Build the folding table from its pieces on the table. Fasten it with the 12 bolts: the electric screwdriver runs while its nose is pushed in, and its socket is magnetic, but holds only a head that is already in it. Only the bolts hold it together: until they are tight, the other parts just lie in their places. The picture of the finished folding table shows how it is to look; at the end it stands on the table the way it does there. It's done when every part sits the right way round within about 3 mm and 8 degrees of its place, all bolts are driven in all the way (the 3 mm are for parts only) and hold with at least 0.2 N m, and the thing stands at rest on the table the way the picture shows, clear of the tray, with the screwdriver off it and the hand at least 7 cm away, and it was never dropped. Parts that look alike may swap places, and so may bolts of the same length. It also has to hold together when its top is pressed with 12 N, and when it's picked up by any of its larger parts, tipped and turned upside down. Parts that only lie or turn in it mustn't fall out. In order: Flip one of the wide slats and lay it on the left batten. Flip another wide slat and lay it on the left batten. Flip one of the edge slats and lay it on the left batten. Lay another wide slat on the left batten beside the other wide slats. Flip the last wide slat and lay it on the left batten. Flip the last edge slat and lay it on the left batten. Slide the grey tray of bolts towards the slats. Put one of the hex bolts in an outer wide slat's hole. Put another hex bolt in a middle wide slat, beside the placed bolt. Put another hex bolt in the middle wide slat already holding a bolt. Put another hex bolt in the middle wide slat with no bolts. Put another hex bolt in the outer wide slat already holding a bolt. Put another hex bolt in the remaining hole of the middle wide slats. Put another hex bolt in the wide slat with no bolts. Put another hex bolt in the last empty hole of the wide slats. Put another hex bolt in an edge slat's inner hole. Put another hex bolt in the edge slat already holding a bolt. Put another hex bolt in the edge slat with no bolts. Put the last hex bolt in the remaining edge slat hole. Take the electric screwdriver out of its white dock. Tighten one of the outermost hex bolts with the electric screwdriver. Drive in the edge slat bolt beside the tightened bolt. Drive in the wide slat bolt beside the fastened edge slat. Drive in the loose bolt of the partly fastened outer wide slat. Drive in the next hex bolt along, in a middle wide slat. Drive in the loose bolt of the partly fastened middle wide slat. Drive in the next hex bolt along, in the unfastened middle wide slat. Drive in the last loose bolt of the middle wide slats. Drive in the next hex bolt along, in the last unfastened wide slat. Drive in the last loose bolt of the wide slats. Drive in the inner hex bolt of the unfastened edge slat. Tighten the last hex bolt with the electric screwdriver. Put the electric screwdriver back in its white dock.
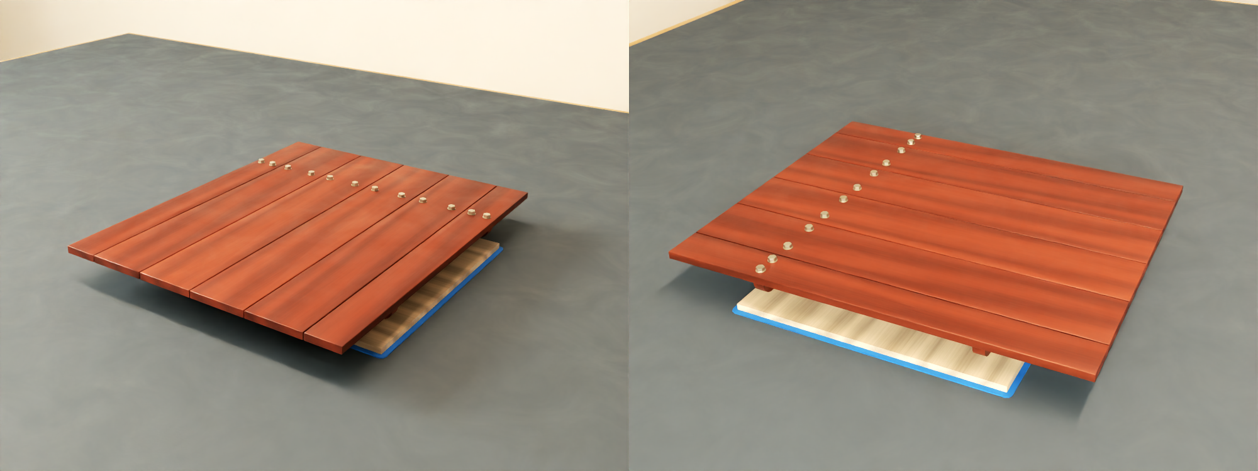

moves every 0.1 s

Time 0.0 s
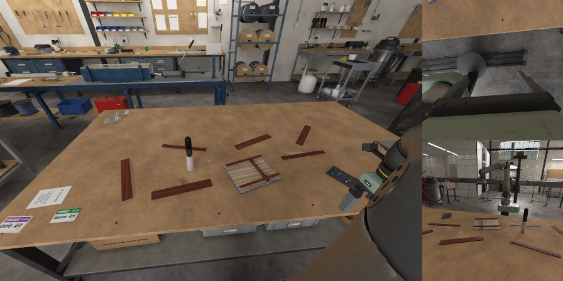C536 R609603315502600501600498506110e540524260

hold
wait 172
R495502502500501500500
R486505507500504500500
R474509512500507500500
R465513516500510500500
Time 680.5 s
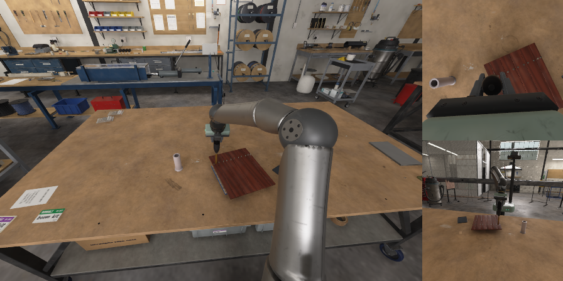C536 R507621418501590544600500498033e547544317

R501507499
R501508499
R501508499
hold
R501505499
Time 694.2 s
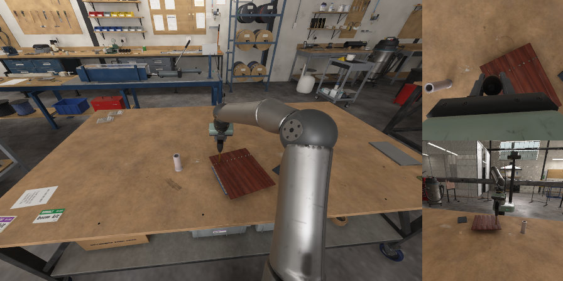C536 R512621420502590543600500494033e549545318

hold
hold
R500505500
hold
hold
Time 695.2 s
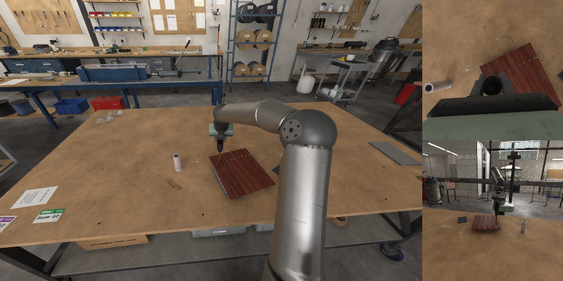C536 R512621420502590543600500494033e548545318

hold
hold
hold
hold
hold
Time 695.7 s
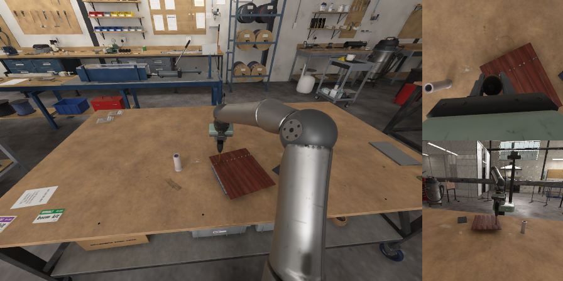C536 R512622420502590543600500494033e549545318

hold
hold
hold
hold
R501505500
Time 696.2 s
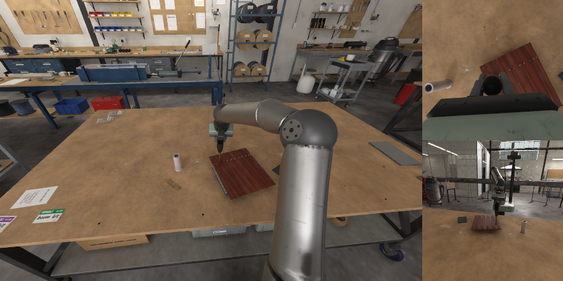C536 R512622420502590543600500494033e549545318

hold
hold
hold
hold
R501505500
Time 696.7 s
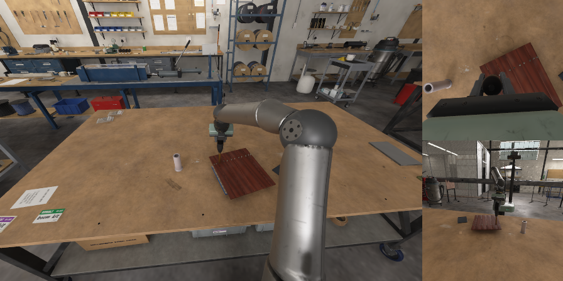C536 R512622420502590543600501494033e549545318

hold
hold
hold
hold
hold
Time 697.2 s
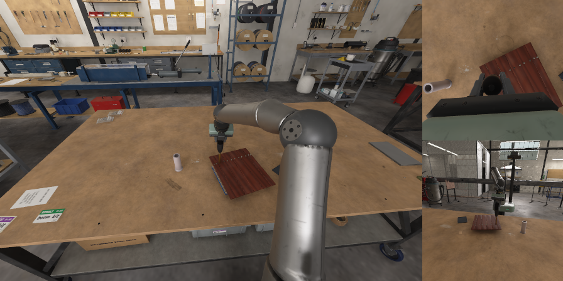C536 R512622420502590543600501494033e549545318

hold
hold
hold
hold
hold
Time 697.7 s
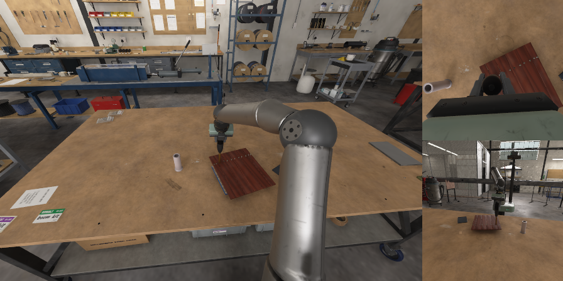C536 R512622420502590543600501494034e549545318

hold
hold
hold
hold
hold
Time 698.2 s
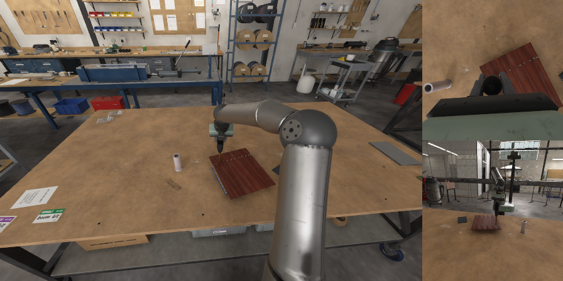C536 R512622420502590543600501494034e549545318

hold
hold
hold
hold
hold
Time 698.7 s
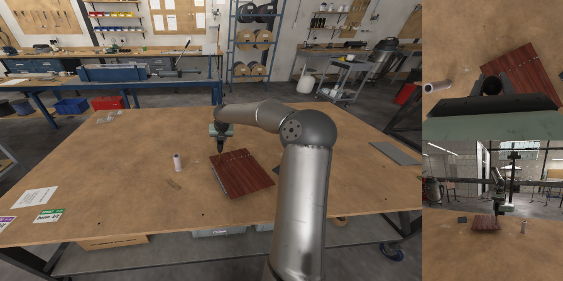C536 R512622420502590543600501494034e549545318

hold
hold
hold
hold
hold
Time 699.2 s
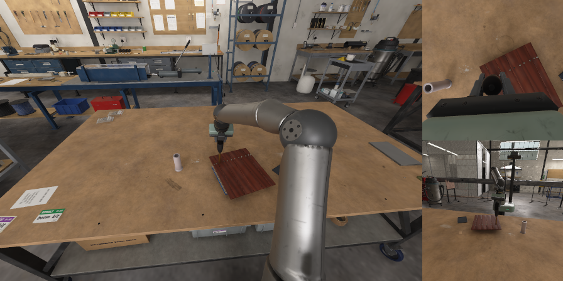C536 R512622420502590543600501494034e549545318

hold
hold
hold
hold
hold
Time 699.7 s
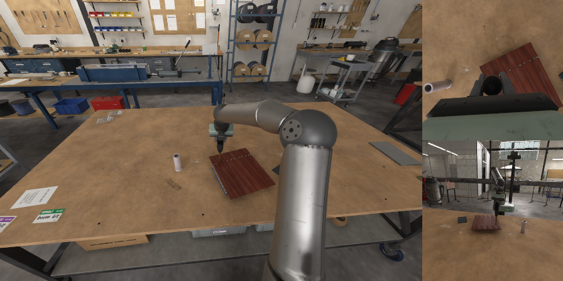C536 R512622420502590543600501494034e549545318

hold
hold
hold
hold
hold
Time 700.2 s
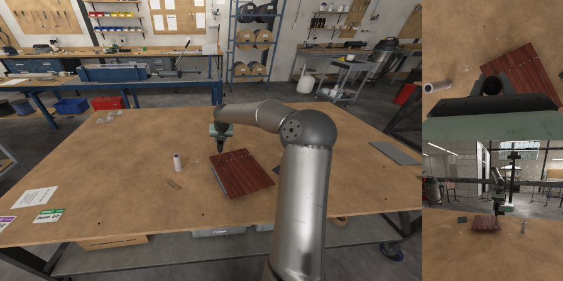C536 R512622420502590543600501494034e549545318

hold
hold
hold
hold
hold
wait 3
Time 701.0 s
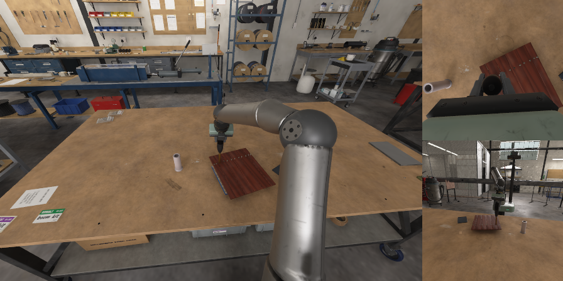C536 R512622420502590543600501494034e549545318

hold
hold
hold
hold
hold
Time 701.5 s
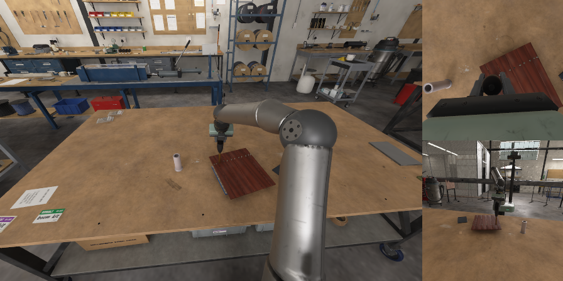C536 R512622420502590543600501494034e549545318

hold
hold
hold
hold
hold
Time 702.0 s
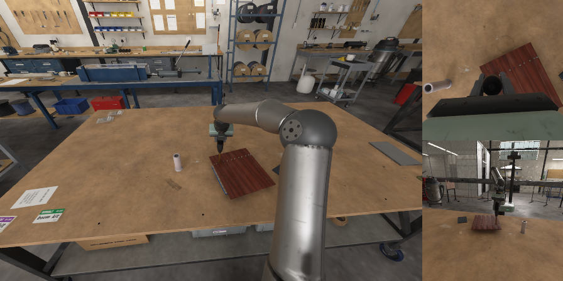C536 R512622420502590543600501494034e549545318

hold
hold
hold
hold
hold
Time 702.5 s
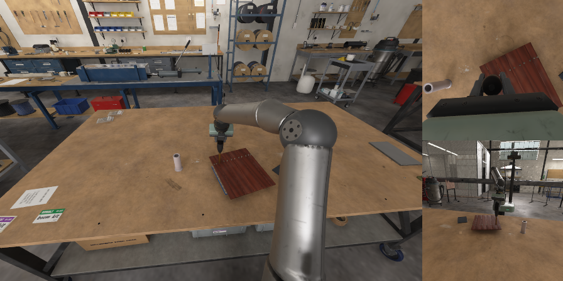C536 R512622420502590543600501494034e549545318

hold
hold
hold
hold
hold
hold
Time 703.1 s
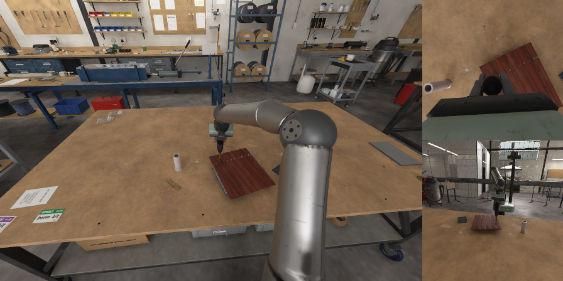C536 R512622420502590543600501494034e549545318

hold
hold
hold
hold
hold
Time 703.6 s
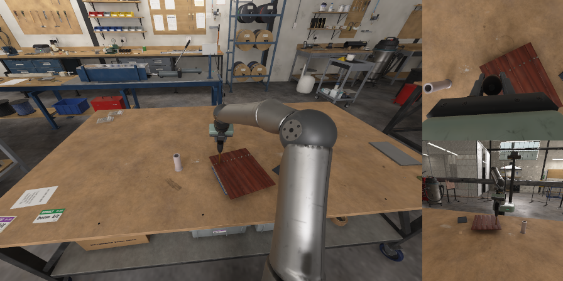C536 R512622420502590543600501494034e549545318

hold
hold
hold
hold
hold
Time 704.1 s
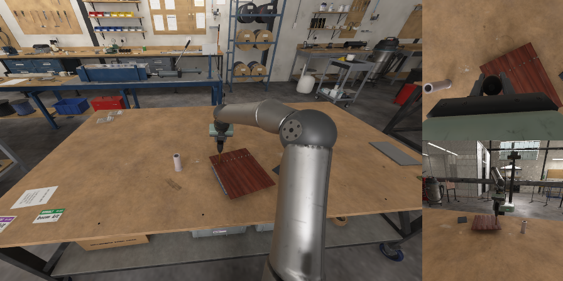C536 R512622420502590543600501494034e549545318

hold
hold
hold
hold
hold
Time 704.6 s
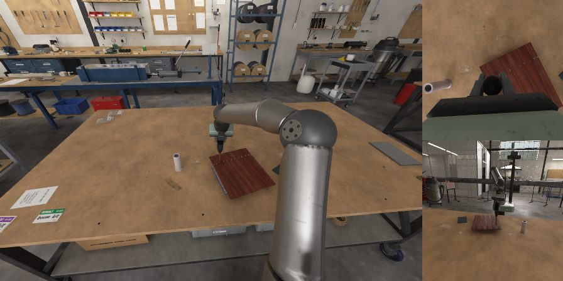C536 R512622420502590543600501494034e549545318

hold
hold
hold
R501503499
R501499499
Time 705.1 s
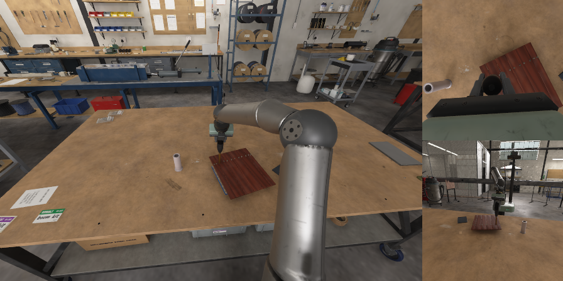C536 R512622420502590543600501494034e549545318

R501495500
R501492500
R503487500
R508489502e506501499
R512495504
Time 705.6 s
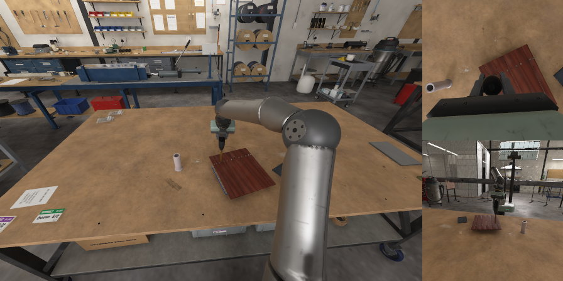C536 R515618421503591542600500494034e550545317

R513499505
R510500505
R506502503
R503502501
R501502500
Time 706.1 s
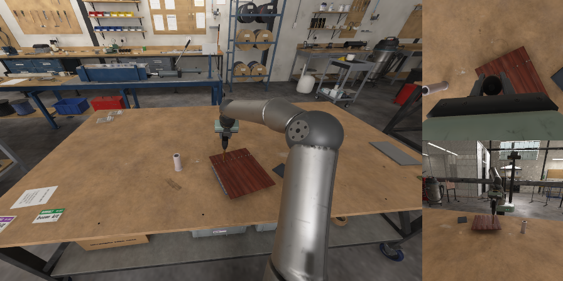C536 R519618423503591542600500494034e552546318

R500502500
R500501499
R500500499
R500500500
R500501500
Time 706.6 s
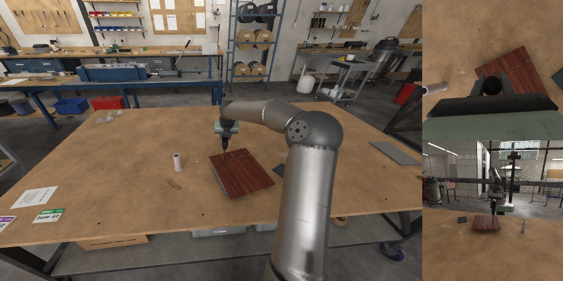C536 R519619422503591542600500494034e552546318

R500502500
R500503499
R500505499
R500505499
R500506500
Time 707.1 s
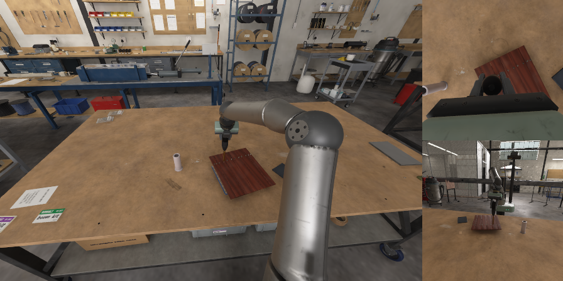C536 R519620422502591542600500494034e552546318

R500506501
R500506501
hold
R500505499
hold
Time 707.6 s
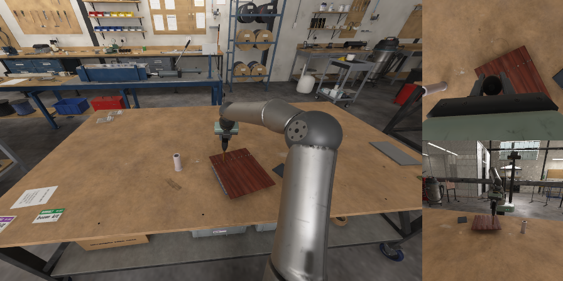C536 R519621422502590543600500494033e552546318

hold
R500504500
hold
hold
R500505500
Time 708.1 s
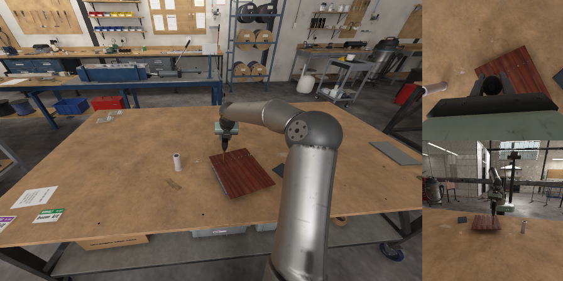C536 R519621422502590543600500494033e552546319

hold
hold
hold
hold
hold
